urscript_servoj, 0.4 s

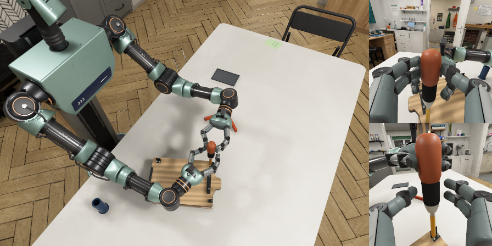R joints 40 -4 52 88 -77 2, 660 29 217, 19 98 3, 98 -18 -1, 44, tips 0 -31 145, 12 30 146, -12 30 147. L joints 42 4 60 89 -84 12, 661 39 267, 15 -99 -5, -99 -15 0, 27, tips 0 23 144, 12 -22 146, -12 -22 146. Torso joints 671. Base. Camera 831 -374 1088, -32 46 -83, 86 51 -5
servoj([0.6928, -0.0675, 0.9080, 1.5412, -1.3401, 0.0354]) # right
rq_move(166) # right
set_thumb([0.000, -0.031, 0.145]) # right
set_index([0.012, 0.030, 0.146]) # right
set_middle([-0.012, 0.030, 0.147]) # right
servoj([0.7397, 0.0635, 1.0390, 1.5531, -1.4664, 0.2085]) # left
rq_move(200) # left
set_thumb([0.000, 0.023, 0.144]) # left
set_index([0.012, -0.022, 0.146]) # left
set_middle([-0.012, -0.022, 0.146]) # left
set_torso([0.671])
set_base([0.000, 0.000, 0.0000])

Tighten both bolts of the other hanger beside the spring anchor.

servoj([0.6970, -0.0588, 0.8917, 1.5603, -1.3453, 0.0135]) # right
rq_move(188) # right
set_thumb([0.000, -0.026, 0.145]) # right
set_index([0.012, 0.024, 0.146]) # right
set_middle([-0.012, 0.023, 0.147]) # right
servoj([0.7427, 0.0577, 1.0305, 1.5491, -1.4633, 0.2026]) # left
rq_move(230) # left
set_thumb([0.000, -0.009, 0.129]) # left
set_index([0.012, 0.005, 0.135]) # left
set_middle([-0.012, 0.006, 0.135]) # left
